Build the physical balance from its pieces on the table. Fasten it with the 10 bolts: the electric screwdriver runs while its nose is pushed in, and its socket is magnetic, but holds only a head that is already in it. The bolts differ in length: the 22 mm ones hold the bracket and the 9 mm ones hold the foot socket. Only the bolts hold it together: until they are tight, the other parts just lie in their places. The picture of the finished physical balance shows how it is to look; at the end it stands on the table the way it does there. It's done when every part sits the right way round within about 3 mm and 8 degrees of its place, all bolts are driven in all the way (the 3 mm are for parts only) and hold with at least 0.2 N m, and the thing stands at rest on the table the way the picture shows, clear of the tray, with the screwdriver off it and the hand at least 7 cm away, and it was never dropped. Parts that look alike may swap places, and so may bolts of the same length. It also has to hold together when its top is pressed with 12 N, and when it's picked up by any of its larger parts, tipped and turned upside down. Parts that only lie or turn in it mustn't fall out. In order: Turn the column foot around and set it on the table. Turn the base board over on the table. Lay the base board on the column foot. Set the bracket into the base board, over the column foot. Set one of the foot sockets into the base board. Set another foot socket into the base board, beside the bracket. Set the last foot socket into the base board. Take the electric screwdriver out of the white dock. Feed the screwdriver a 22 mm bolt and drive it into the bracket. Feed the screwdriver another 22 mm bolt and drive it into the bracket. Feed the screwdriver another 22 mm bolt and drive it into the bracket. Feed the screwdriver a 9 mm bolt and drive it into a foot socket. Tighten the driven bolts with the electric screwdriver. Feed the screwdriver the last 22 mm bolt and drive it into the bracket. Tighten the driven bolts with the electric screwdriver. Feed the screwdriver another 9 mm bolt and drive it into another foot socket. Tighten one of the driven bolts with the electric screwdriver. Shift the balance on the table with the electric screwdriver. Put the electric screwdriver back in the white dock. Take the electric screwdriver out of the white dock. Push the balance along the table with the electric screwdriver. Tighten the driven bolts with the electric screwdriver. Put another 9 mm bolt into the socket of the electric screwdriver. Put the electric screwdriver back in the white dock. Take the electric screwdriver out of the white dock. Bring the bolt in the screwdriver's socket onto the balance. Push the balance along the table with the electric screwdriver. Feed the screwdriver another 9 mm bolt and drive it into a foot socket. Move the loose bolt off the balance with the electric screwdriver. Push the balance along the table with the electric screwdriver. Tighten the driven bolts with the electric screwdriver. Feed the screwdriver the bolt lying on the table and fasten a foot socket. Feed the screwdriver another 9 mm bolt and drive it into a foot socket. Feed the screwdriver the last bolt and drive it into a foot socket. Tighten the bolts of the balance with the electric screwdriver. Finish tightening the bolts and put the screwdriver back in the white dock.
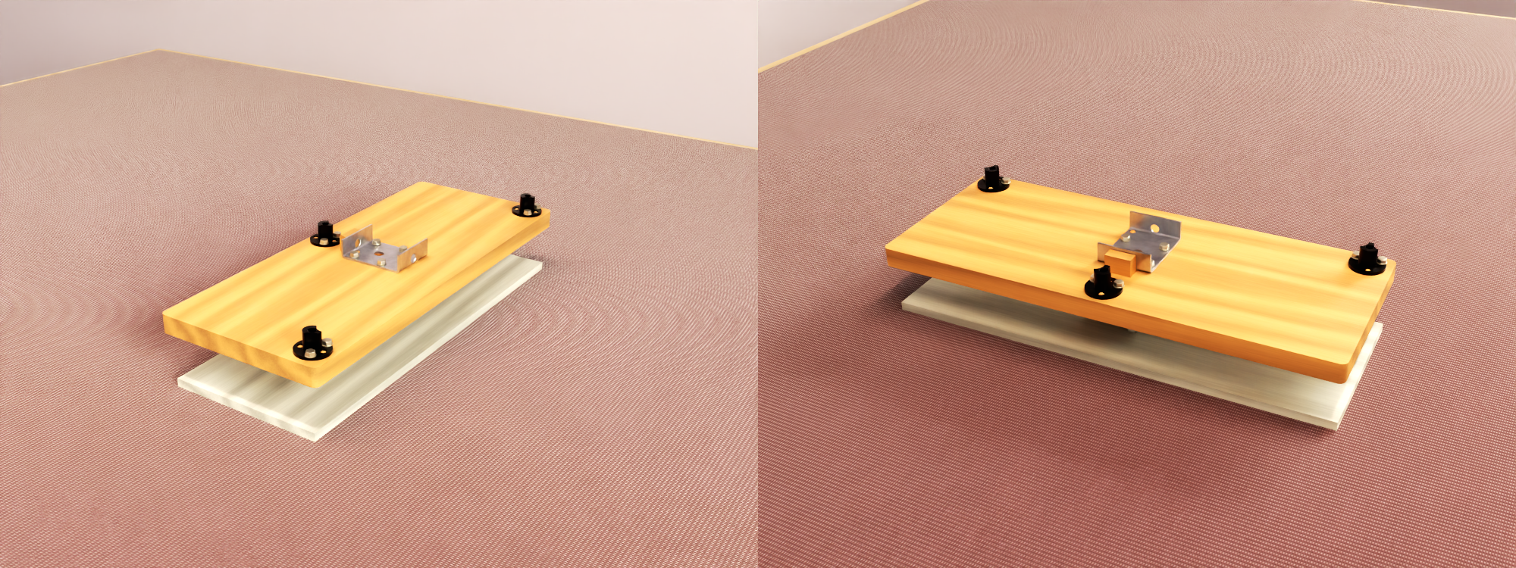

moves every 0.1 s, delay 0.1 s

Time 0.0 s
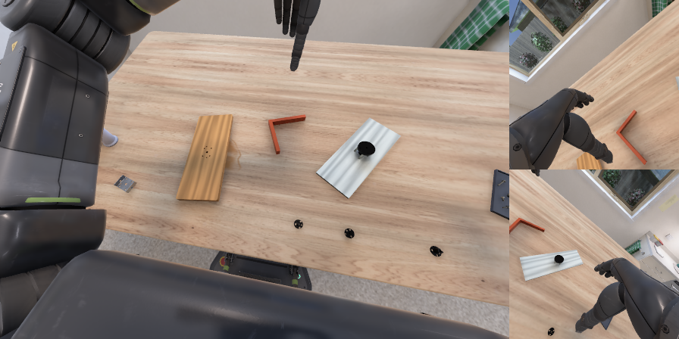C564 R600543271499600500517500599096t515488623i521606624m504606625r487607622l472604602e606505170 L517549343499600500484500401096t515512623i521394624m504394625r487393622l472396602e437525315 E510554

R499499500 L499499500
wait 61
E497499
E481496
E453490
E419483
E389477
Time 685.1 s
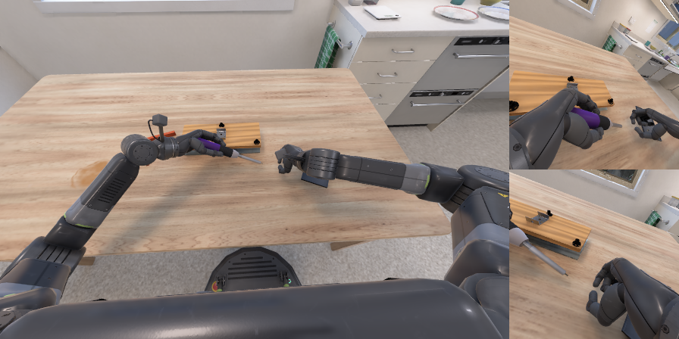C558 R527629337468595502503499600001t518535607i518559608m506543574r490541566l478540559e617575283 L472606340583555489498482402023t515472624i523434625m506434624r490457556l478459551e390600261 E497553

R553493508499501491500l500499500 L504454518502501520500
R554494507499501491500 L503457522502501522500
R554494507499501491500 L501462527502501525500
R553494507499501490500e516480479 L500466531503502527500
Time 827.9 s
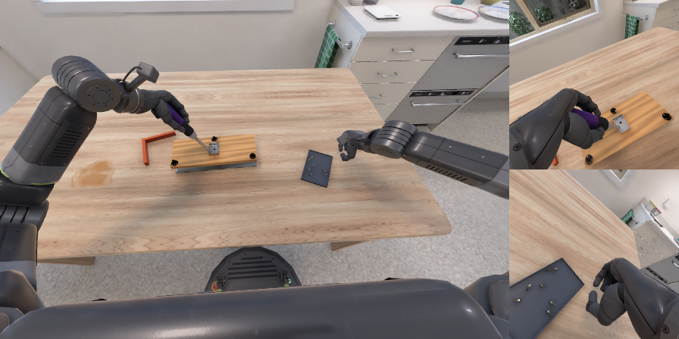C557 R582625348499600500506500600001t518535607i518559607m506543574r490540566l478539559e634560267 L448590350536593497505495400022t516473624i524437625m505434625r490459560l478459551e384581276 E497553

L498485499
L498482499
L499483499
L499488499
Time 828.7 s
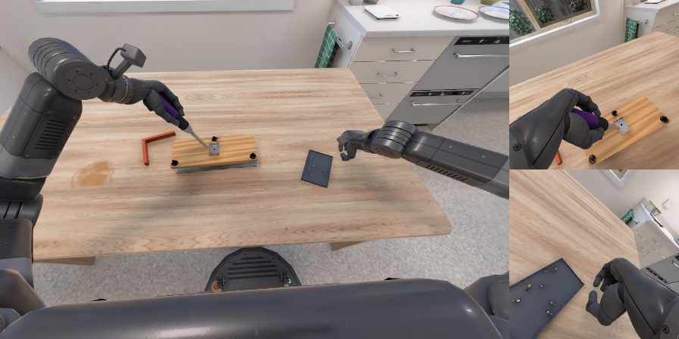C557 R582625348499600500506500600001t518535607i518559607m506543574r490540566l478539559e634560266 L447584350537593497505494400022t515473624i524438625m505434625r490458559l478459551e384579277 E497553

hold
hold
hold
hold
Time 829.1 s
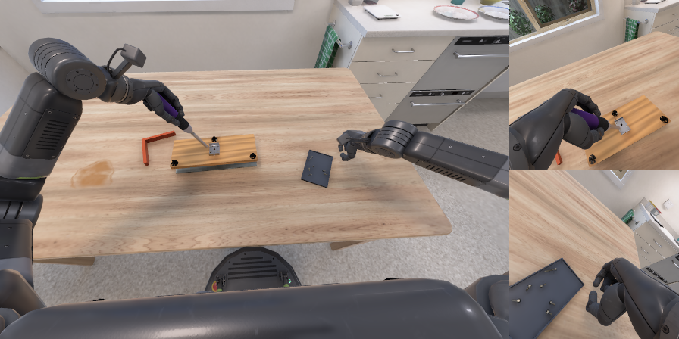C557 R582625348499600500506500600001t518535607i518559607m506543574r490540566l478539559e634560267 L447584350537593497505494400022t515473624i524438625m507434625r490458559l478459551e384579277 E497553

hold
hold
hold
hold
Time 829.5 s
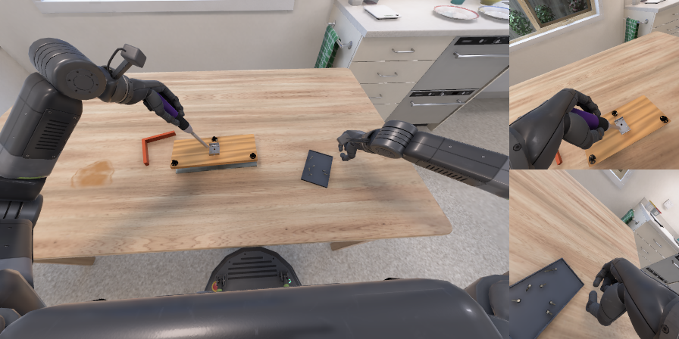C557 R582625348499600500506500600001t518535607i518559607m506543574r490540566l478539559e634560267 L447584350537593496505494400022t515473624i524438625m507434625r490458559l478459551e384579277 E497553

hold
hold
hold
hold
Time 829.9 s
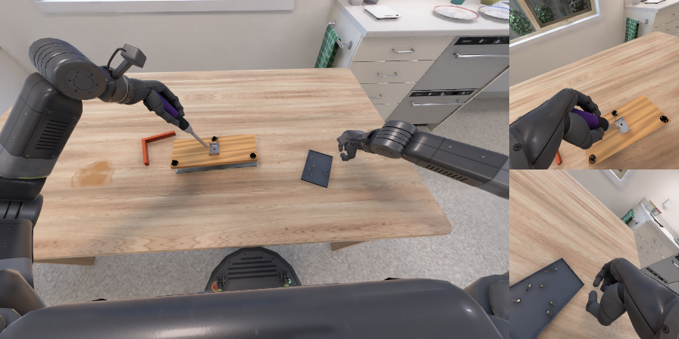C557 R582625348499600500506500600001t518535607i518559607m506543574r490540566l478539559e634560267 L447584350537593496505494400022t515473624i524438625m507434625r490458559l478459551e384579277 E497553

hold
hold
hold
Lm499511496
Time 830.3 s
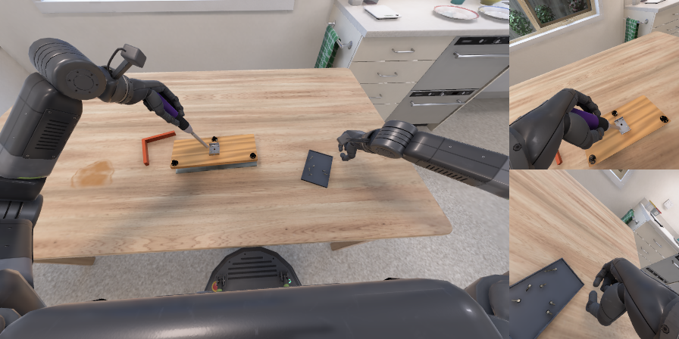C557 R582625348499600500506500600001t518535607i518559607m506543574r490540566l478539559e634560267 L447584350537593496505494400022t515473624i524438625m507434625r490458559l478459551e384579277 E497553

hold
hold
hold
Li498511496
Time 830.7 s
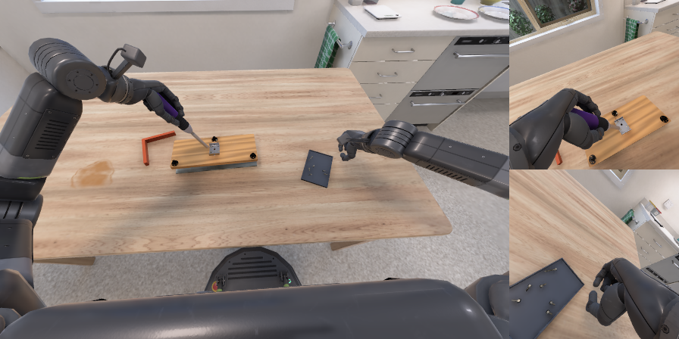C557 R582625348499600500506500600001t518535607i518559607m506543574r490540566l478539559e634560267 L447584350537593497505494400022t515473624i524438625m506434625r490458559l478459551e384579277 E497553

hold
hold
hold
hold
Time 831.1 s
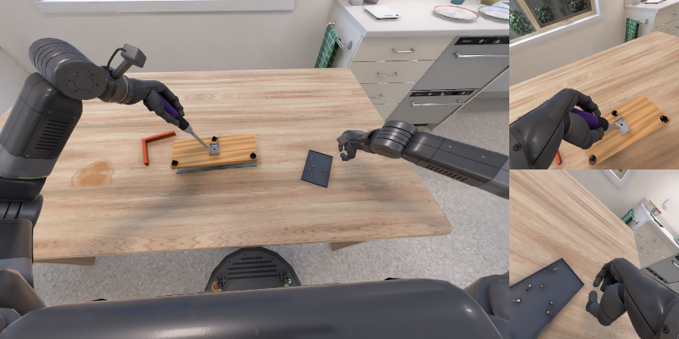C557 R582625348499600500506500600001t518535607i518559607m506543574r490540566l478539559e634560267 L447584350537593497505494400022t515473624i524438625m506434625r490458559l478459551e384579277 E497553

hold
hold
hold
hold
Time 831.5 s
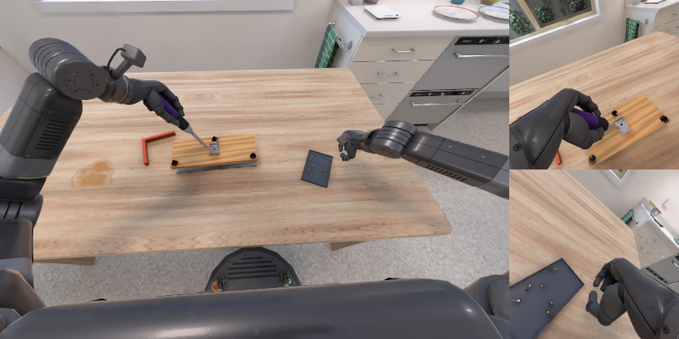C557 R582625348499600500506500600001t518535607i518559607m506543574r490540566l478539559e634560267 L447584350537593496505494400022t515473624i524438625m506434625r490458559l478459551e384579277 E497553

hold
hold
hold
hold
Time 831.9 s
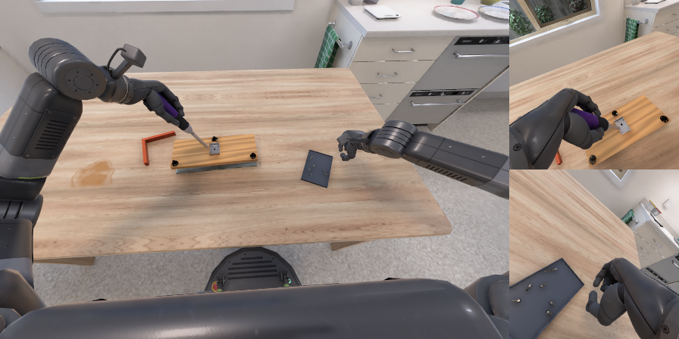C557 R582625348499600500506500600001t518535607i518559607m506543574r490540566l478539559e634560267 L447584350537593496505494400022t515473624i524438625m506434625r490458559l478459551e384579277 E497553

Lt499477492
hold
hold
hold
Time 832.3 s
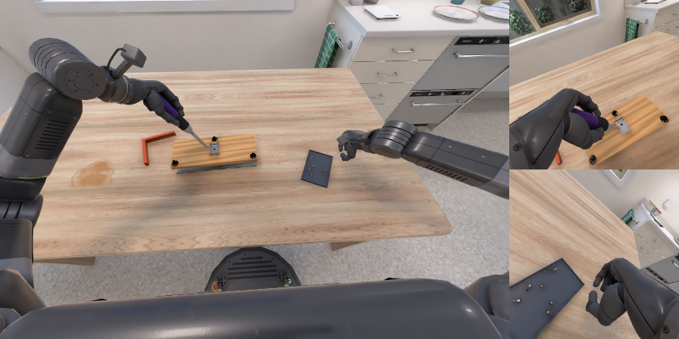C557 R582625348499600500506500600001t518535607i518559607m506543574r490540566l478539559e634560267 L447584350537593496505494400022t515473624i524438625m506434625r490458559l478459551e384579277 E497553

Lr500499497
hold
hold
hold
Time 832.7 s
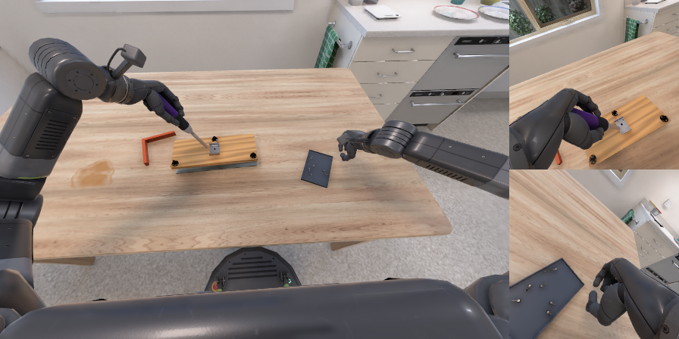C557 R582625348499600500506500600001t518535607i518559607m506543574r490540566l478539559e634560267 L447584350537593496505494400022t515473624i524438625m506434625r490458559l478459551e384579277 E497553

hold
hold
hold
hold
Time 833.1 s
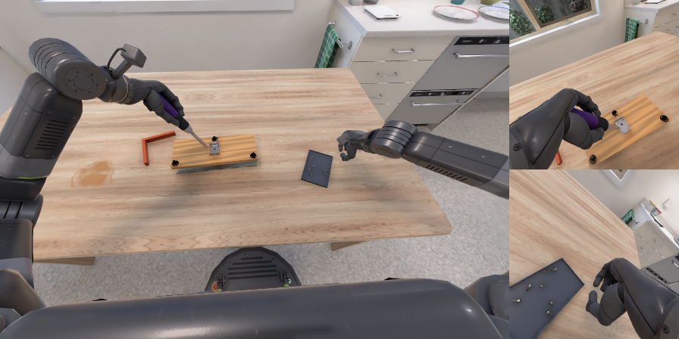C557 R582625348499600500506500600001t518535607i518559607m506543574r490540566l478539559e634560267 L447584350537593496505494400022t515473624i524438625m506434625r490458559l478459551e384579277 E497553

hold
hold
hold
Lm500511495
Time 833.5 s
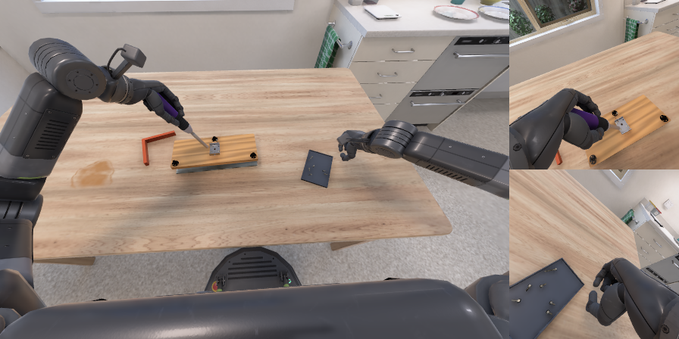C557 R582625348499600500506500600001t518535607i518559607m506543574r490540566l478539559e634560267 L447584350537593496505494400022t515473624i524438625m506434625r490458559l478459551e384579277 E497553

hold
hold
hold
hold
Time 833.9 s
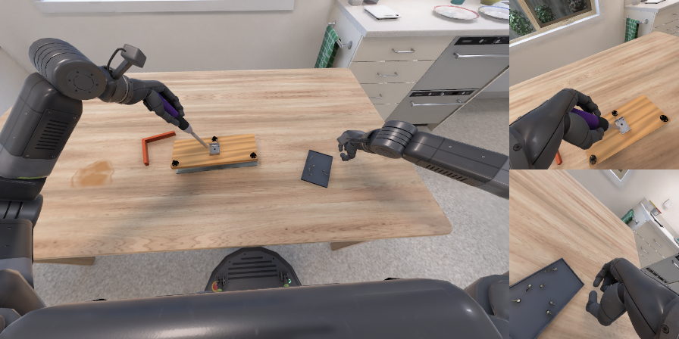C557 R582625348499600500506500600001t518535607i518559607m506543574r490540566l478539559e634560267 L447584350537593496505494400022t515473624i524438625m507434625r490458559l478459551e384579277 E497553

hold
hold
hold
hold
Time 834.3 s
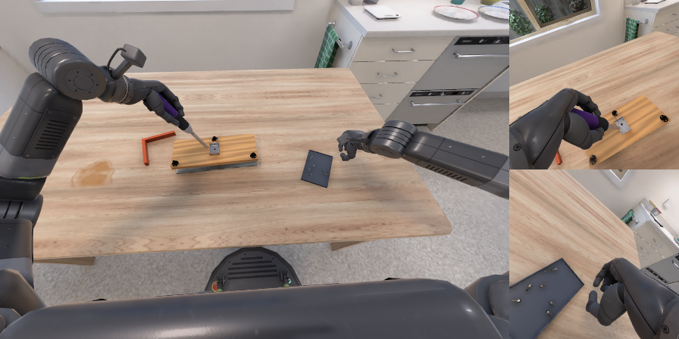C557 R582625348499600500506500600001t518535607i518559607m506543574r490540566l478539559e634560267 L447584350537593496505494400022t515473624i524438625m507434625r490458559l478459551e384579277 E497553

hold
hold
hold
hold
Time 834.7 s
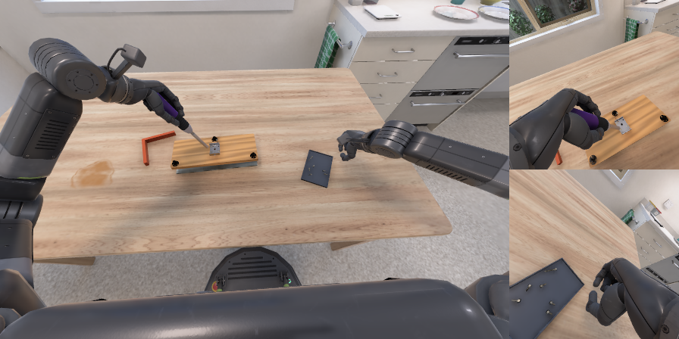C557 R582625348499600500506500600001t518535607i518559607m506543574r490540566l478539559e634560267 L447584350537593496505494400022t515473624i524438625m507434625r490458559l478459551e384579277 E497553

hold
hold
hold
hold
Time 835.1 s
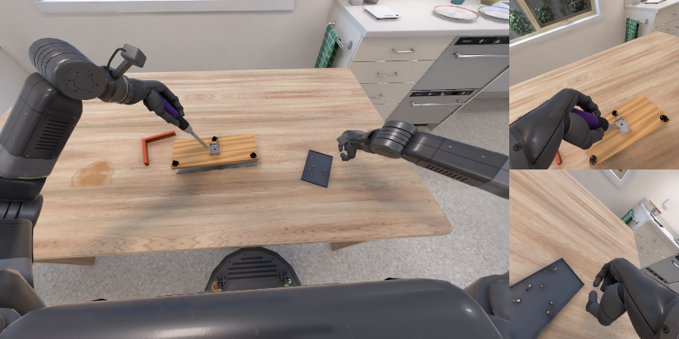C557 R582625348499600500506500600001t518535607i518559607m506543574r490540566l478539559e634560267 L447584350537593496505494400022t515473624i524438625m507434625r490458559l478459551e384579277 E497553

hold
hold
hold
hold
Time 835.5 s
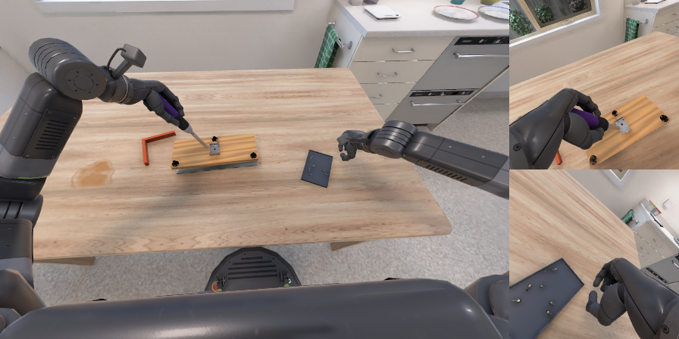C557 R582625348499600500506500600001t518535607i518559607m506543574r490540566l478539559e634560267 L447584350537593496505494400022t515473624i524438625m507434625r490458559l478459551e384579277 E497553

hold
B498496505
B491486518
L501497498 B483473535
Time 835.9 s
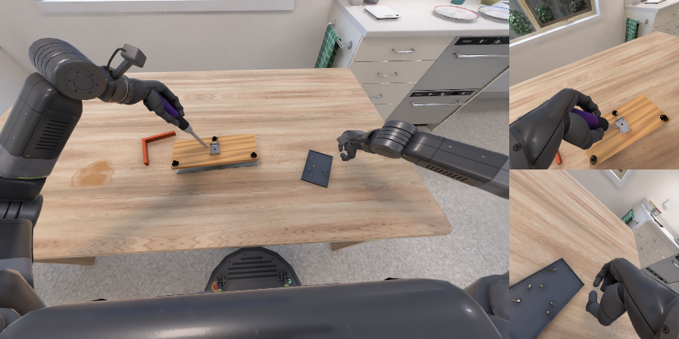C557 R582625349499600500505500600001t518535607i518559607m506543574r490540566l478539559e636560268 L447584349537593497506494400022t515473624i524438625m507434625r490458559l478459551e386579273 E497553

B476463548
B473457555
B475459553
B480467542
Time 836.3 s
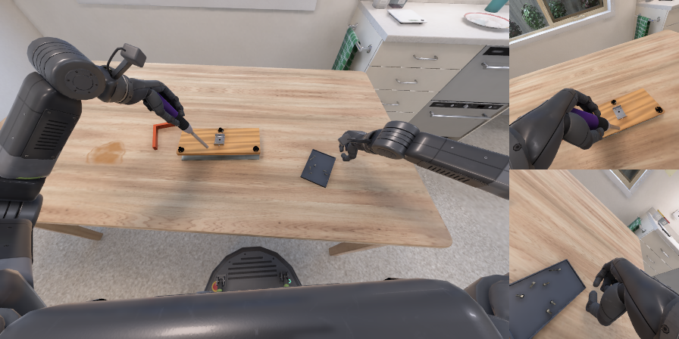C558 R580624344499600500502500600001t518535607i518559607m506543574r490540566l478539559e636559267 L445583340537593498509495401022t515473624i524438625m507434625r490458559l478459551e386578262 E497553

B488480525
hold
hold
hold
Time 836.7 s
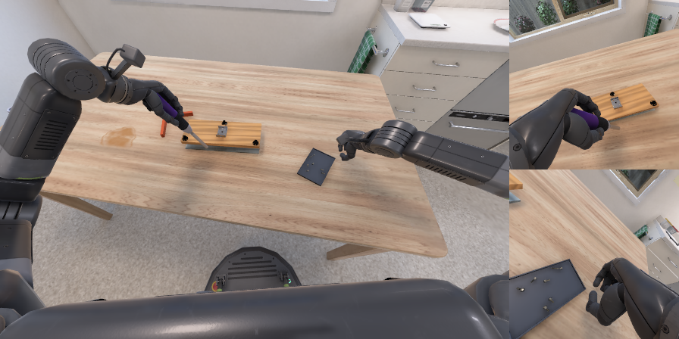C557 R580623349499600500506500600001t518535607i518559607m506543574r490540566l478539559e631557268 L446581350536593497505495400022t515473624i524438625m507434625r490458559l478459551e381576278 E497553

hold
hold
hold
hold
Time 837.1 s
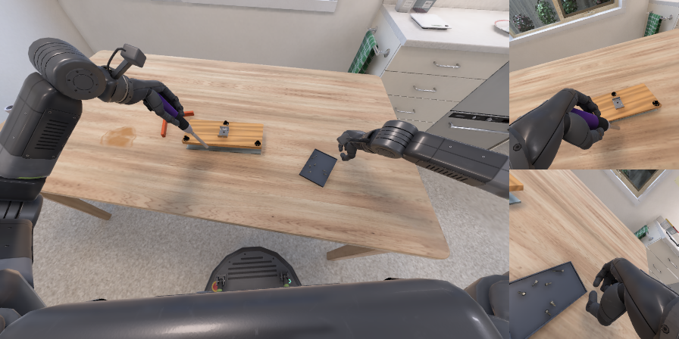C558 R582622349499600500505500600001t518535607i518559607m506543574r490540566l478539559e635557268 L448580350537593497505494400022t515473624i524438625m507434625r490458559l478459551e385575276 E497553

hold
hold
hold
hold
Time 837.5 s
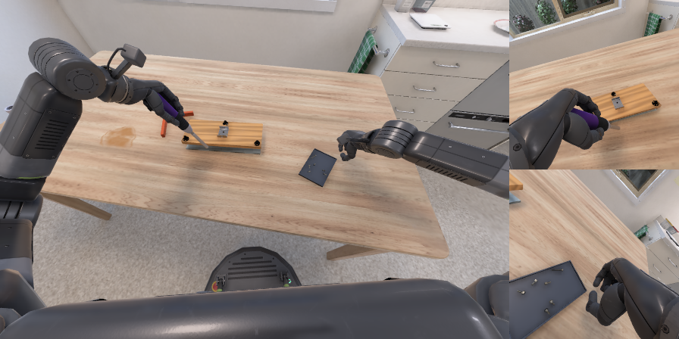C558 R582622350499600500505500600001t518535607i518559607m506543574r490540566l478539559e635557268 L447580350537593497506494400022t515473624i524438625m507434625r490458559l478459551e385575277 E497553

hold
hold
hold
hold
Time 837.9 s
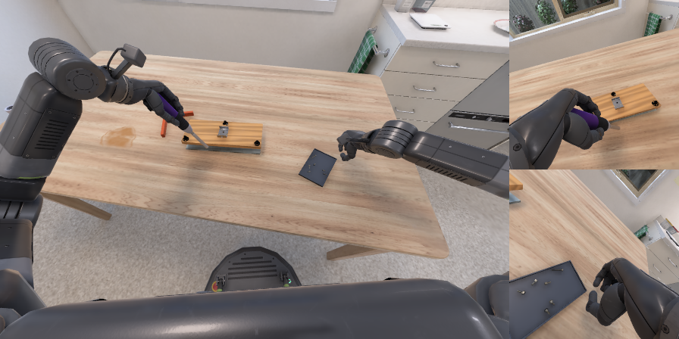C558 R582622350499600500505500600001t518535607i518559607m506543574r490540566l478539559e634557268 L447580350537593497506494400022t515473624i524438625m507434625r490458559l478459551e385575277 E497553

hold
hold
hold
hold
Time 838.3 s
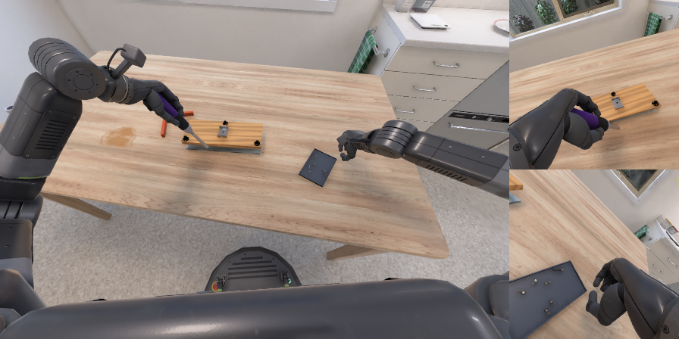C558 R582622350499600500505500600001t518535607i518559607m506543574r490540566l478539559e635557268 L447580350537593497506494400022t515473624i524438625m507434625r490458559l478459551e385575277 E497553

hold
hold
hold
hold
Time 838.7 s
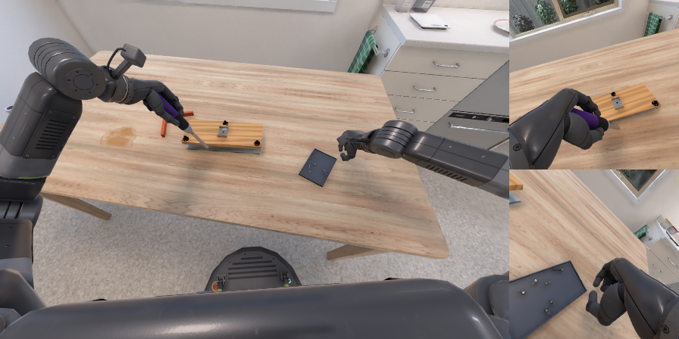C558 R582622350499600500505500600001t518535607i518559607m506543574r490540566l478539559e635557268 L447580350537593497506494400022t515473624i524438625m507434625r490458559l478459551e385575277 E497553

hold
hold
hold
hold
